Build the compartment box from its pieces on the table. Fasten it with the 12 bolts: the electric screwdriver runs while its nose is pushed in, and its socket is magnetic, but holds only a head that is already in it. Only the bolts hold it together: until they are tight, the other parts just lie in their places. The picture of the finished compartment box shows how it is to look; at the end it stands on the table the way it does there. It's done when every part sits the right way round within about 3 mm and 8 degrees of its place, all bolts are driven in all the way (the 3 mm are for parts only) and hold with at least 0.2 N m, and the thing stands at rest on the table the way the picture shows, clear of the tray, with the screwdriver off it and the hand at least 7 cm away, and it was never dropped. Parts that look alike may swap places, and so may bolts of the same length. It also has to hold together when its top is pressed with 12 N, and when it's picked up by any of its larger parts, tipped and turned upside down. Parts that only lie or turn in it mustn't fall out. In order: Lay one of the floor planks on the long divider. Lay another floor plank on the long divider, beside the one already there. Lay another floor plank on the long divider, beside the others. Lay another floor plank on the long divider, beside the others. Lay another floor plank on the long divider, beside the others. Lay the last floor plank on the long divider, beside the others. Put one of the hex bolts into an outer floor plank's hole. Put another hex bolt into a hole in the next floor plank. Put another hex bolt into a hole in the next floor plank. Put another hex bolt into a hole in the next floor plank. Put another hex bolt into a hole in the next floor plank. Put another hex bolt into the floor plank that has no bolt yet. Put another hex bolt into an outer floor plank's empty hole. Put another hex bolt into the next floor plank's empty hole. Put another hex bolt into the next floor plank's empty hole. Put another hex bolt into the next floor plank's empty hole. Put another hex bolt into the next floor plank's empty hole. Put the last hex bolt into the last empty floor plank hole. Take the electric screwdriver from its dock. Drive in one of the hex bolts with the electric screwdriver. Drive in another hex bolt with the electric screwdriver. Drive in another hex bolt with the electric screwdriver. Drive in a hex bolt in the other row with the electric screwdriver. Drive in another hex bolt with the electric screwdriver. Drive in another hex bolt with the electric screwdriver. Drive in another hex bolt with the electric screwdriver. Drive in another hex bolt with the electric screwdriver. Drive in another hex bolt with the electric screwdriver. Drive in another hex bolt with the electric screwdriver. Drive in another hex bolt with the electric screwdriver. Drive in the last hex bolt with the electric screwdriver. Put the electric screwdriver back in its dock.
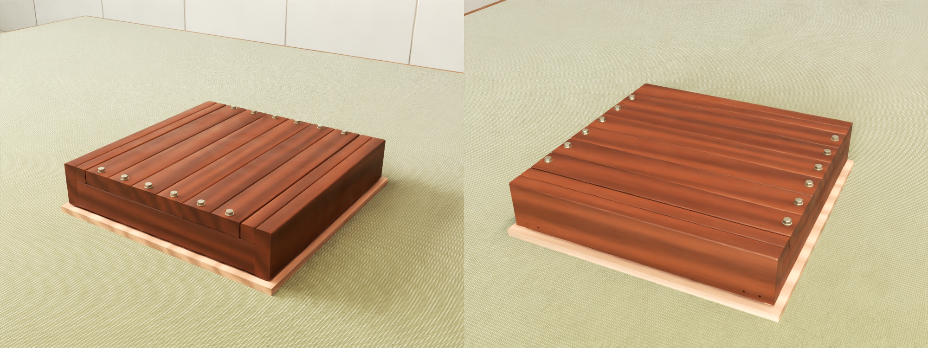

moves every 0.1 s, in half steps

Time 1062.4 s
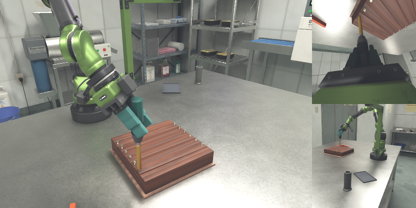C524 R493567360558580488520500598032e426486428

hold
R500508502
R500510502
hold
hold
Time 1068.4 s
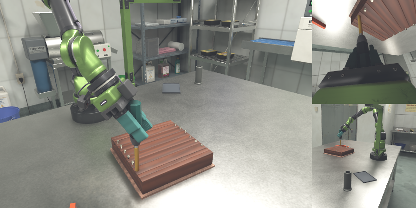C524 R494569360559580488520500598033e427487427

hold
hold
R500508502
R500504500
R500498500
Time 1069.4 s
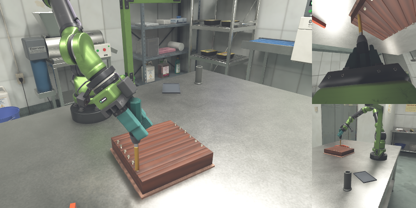C524 R494567360558580489520499598033e427487428

R500500500
R500500500
hold
R500498500
hold
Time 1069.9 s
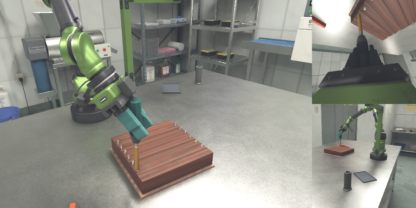C524 R494568360559580489520499598033e427487427

R500496500
hold
hold
R500498500
hold
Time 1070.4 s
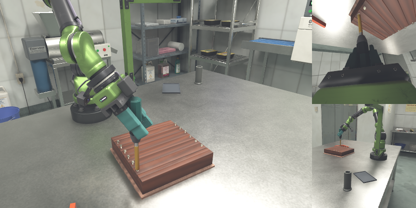C524 R494567360558580489520499598033e427486428

R500496500
hold
hold
hold
hold
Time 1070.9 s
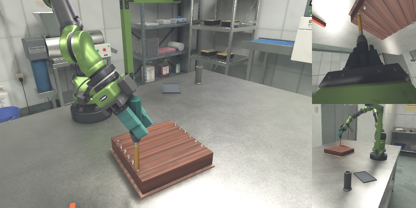C524 R494567359558580489520499598033e427486428

hold
hold
Re512498506
hold
hold
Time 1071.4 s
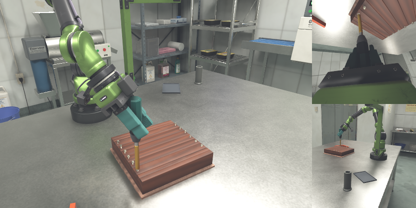C524 R494567360559580489520499598033e429486428

hold
hold
hold
hold
hold
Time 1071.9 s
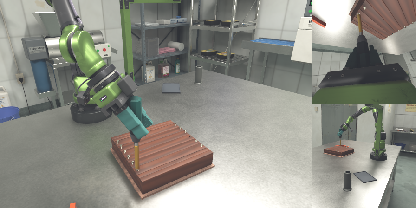C524 R494567360559580489520499598033e429486428

hold
hold
hold
hold
hold
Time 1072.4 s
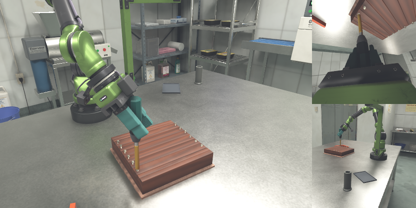C524 R494567360559580489520499598033e429486428

hold
hold
hold
hold
hold
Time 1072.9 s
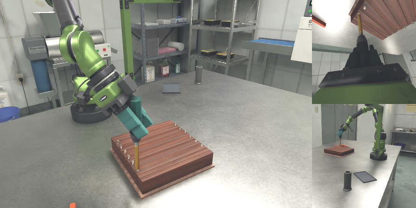C524 R494567360559580489520499598033e429486428

hold
hold
hold
hold
hold
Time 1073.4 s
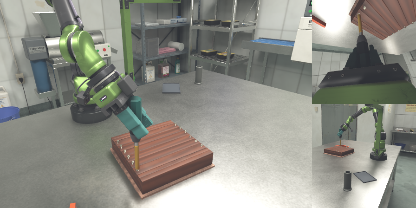C524 R494567360559580489520499598033e429486428

hold
hold
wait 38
R498496500
R498492500
R499490502
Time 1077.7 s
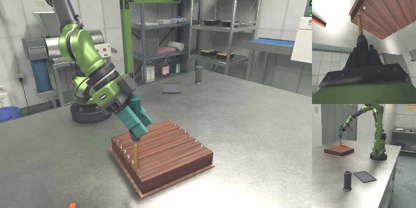C524 R494566360558580489520499598033e429486429

R497488505
R493490512500500498500
R488492517499500496500
R484494520499500496500
R483494523499500496500
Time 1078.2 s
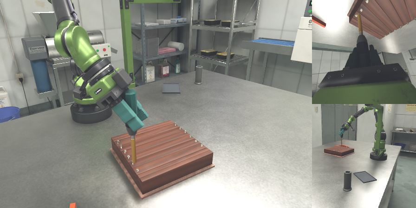C524 R491564363560579488520500598033e427484433

R486496520
R491498514
R496498507
R499498502500500498500
R498500500
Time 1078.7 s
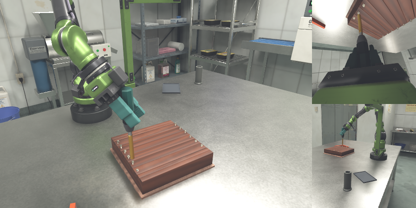C524 R489563366562578487520500598033e427482437

hold
hold
hold
hold
hold
hold
hold
R500498500
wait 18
R500500500
R500502500
R500504500
R500504500
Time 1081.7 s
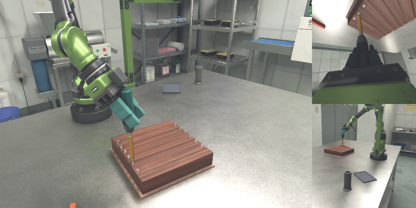C524 R489564366562578487520500598033e427482436

hold
R502502500
hold
R500500498
hold
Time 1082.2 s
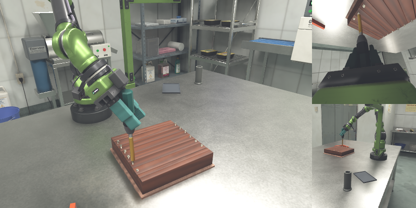C524 R489565366562578487520500598033e427483436

hold
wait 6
R500500500
R500504500
R500506502
R500504502
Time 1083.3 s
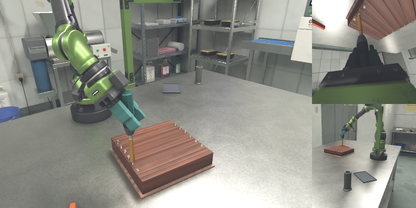C524 R489566366562578487520500598033e426483435

R500504500
R500506500
R500506500
R500508500
hold
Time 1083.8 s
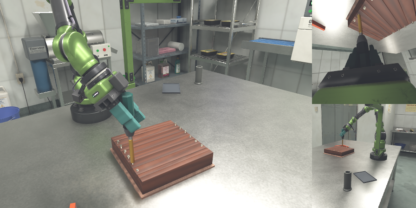C524 R489567366561578487520500598033e426483435

hold
hold
hold
hold
hold
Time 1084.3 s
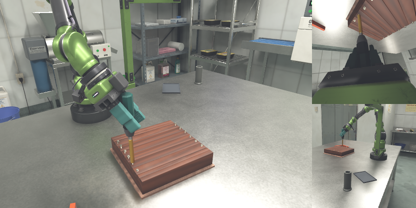C524 R489567366561578487520500598033e426483435

hold
hold
hold
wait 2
R500506500
R500508500
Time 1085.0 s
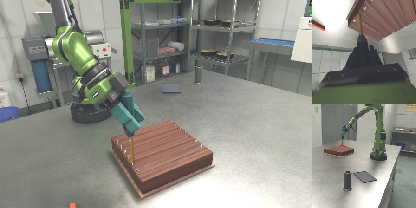C524 R489567366561578487520500598033e426483435

hold
R500508500
R500510500
hold
hold
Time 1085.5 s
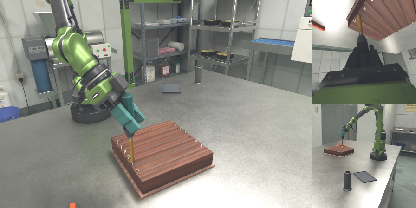C524 R489567366561578488520500598033e426483434

hold
R500510502
hold
hold
R500508500
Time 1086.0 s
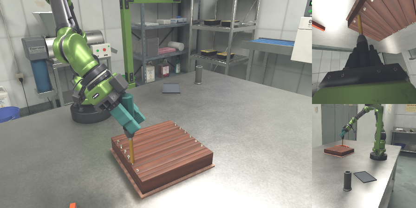C524 R489567366561578487520500598033e426483434

hold
hold
hold
Re516500500
hold
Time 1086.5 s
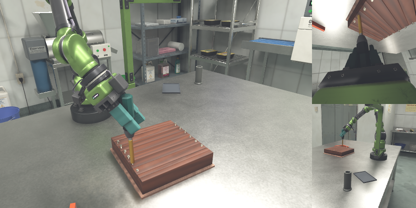C524 R489568366562578488520500598033e427483435

hold
R500510500
hold
R500508500
hold
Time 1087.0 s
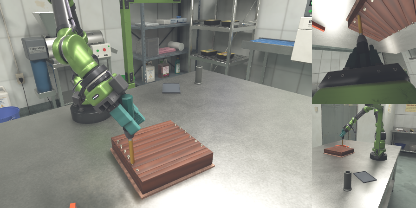C524 R489568366562578488520500598033e428483435

hold
hold
R500510500
hold
hold
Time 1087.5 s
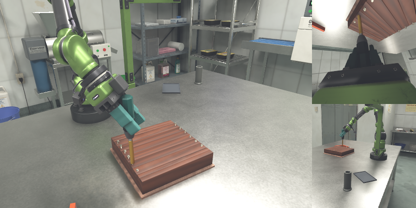C524 R489568366562578488520500598033e428483435

hold
hold
hold
hold
R500510500
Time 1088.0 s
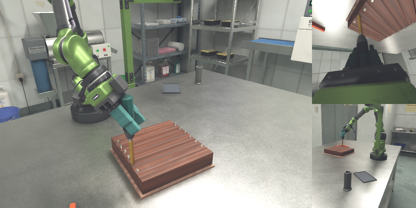C524 R489568366561578488520500598033e428483435

hold
hold
hold
hold
hold
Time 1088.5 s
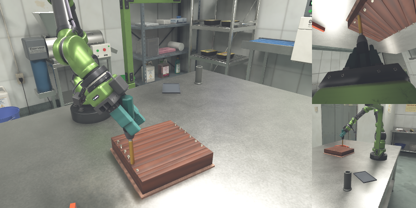C524 R489568366561578488520500598033e428483434

R500510500
hold
hold
hold
hold
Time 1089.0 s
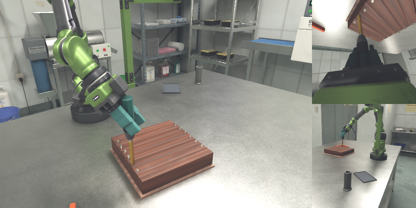C524 R489569366562578488520500598033e428483434

hold
R500510500
hold
hold
hold
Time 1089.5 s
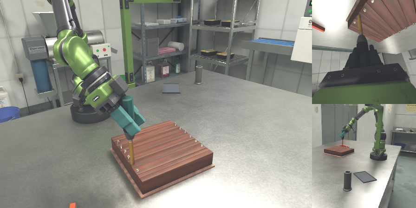C524 R489569366562578488520500598033e428483434

hold
hold
hold
R500510500
hold
